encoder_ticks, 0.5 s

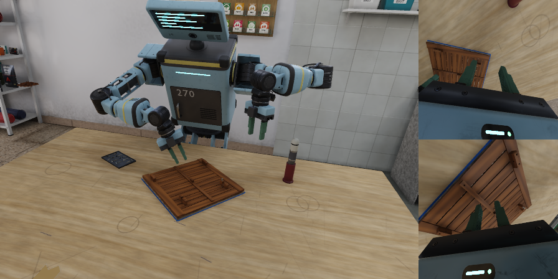R joints 91 24 -87 108 -107 64 -123, 411 32 84, -2 45 -89, -40 82 42, 28. L joints 136 72 -106 123 -82 90 -170, 401 339 244, 1 0 -100, 65 76 0, 50. Torso joints 430. Base. Camera 1386 384 646, -89 -21 -41, -25 97 4
3080,2327,1059,3272,830,2772,652,28,3595,2863,841,3449,1118,3071,115,50,430,0,0,2048

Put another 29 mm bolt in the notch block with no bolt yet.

3053,2481,1101,3277,1042,2835,609,28,3595,2862,841,3449,1118,3071,115,50,430,0,0,2048
